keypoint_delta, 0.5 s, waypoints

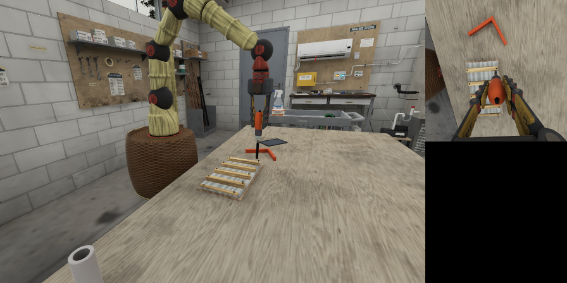R 189 169 794, 0 100 0, 87 0 -49, 33. Base. Camera 1141, -1 29 96, 100 3 0

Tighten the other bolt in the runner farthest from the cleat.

R500504500512501494496499503
